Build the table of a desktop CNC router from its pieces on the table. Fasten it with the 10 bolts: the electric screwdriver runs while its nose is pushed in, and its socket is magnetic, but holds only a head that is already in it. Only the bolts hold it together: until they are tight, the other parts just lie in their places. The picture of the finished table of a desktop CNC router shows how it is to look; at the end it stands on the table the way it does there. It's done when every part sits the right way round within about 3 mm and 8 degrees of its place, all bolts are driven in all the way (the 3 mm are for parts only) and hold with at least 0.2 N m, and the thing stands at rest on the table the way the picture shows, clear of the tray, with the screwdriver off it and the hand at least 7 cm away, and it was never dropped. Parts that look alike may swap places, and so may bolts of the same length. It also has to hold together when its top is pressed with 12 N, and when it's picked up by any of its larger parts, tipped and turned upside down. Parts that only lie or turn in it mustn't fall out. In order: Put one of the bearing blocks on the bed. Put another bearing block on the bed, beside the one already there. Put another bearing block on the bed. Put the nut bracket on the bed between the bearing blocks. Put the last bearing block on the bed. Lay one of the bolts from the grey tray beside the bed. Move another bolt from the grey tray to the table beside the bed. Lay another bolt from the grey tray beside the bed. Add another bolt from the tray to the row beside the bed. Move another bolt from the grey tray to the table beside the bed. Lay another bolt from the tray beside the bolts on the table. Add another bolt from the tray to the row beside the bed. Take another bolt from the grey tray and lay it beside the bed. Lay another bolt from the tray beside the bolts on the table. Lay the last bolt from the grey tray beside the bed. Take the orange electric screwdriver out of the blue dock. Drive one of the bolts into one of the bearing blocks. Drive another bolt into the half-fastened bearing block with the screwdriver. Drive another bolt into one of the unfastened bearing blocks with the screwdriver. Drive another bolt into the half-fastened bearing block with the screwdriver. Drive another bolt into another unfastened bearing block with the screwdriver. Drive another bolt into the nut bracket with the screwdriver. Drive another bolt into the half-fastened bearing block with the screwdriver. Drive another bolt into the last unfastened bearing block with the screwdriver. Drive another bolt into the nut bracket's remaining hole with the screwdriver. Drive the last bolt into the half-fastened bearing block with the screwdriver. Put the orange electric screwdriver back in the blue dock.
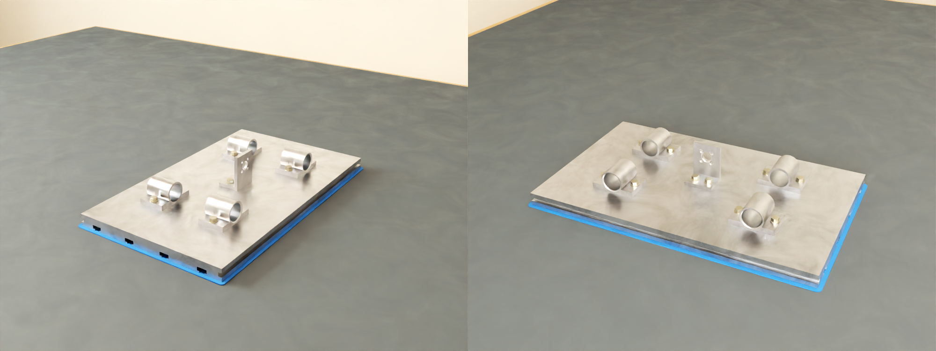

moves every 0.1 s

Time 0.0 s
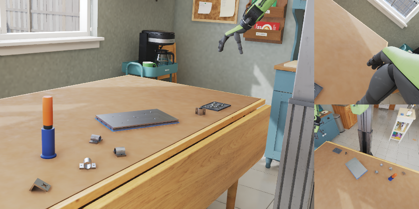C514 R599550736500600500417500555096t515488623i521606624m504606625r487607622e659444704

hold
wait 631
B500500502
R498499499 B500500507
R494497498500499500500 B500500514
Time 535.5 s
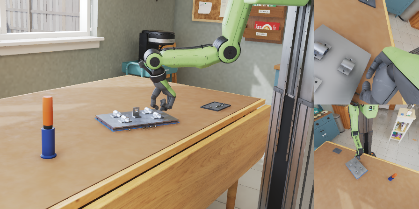C514 R509602615475596491585527545001t518535606i518559608m507543574r490540566e571536613

R512501513504505500500 B500500441
R512501511504504500500 B500500433
R511501509503503500500 B500500428
R508500506502503500500 B500500426
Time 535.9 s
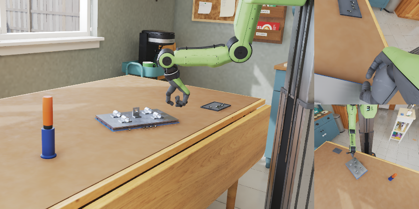C514 R524603635474597501593525526001t518535606i518559608m507543574r490540566e585536621

R505500503 B500500428
R501500501 B500500432
R497500499 B500500439
R493499497499498501500 B500500450
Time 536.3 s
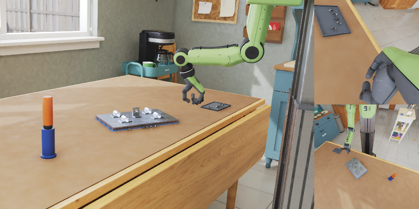C514 R544603652475597509597524502001t518535606i518559608m507543574r490540566e598536624

R490499495498497501500 B500500463
R486498494497496501500 B500500477
R483498494496495501500
R483499494496495502500
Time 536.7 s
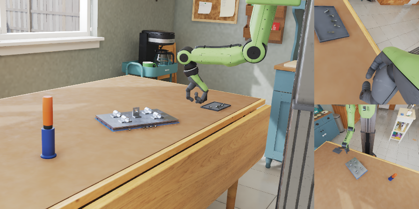C514 R546602654474596505596526499001t518535606i518559608m507543574r490540566e599536624

R487500494497496501500
R492499496498498501500
R497499498
hold
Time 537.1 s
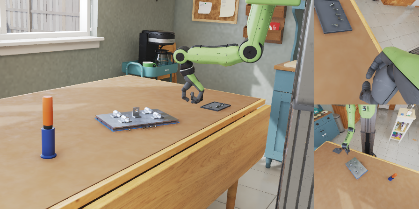C514 R542602652473596501596527502001t518535606i518559608m507543574r490540566e596536623

hold
hold
hold
R500500500
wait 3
R502500502t500498500i500502500
R507501507501500498500
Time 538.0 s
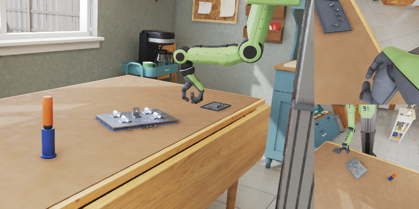C514 R542602653473596501596527502001t518535606i518559608m507543574r490540566e596536623

R512502514502501496500
R517502519503501495500
R521502523503500494500
R526502527504500493500
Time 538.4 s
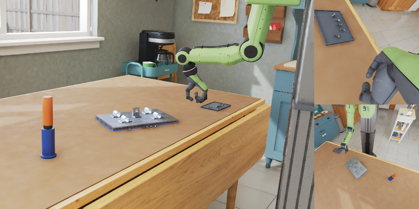C514 R548603659478597505598522502004t518533606i518561608m507543574r490540566e598536628

R528501532504501492500
R529500535504500491500
R530499538504500491500
R531499539503500491500
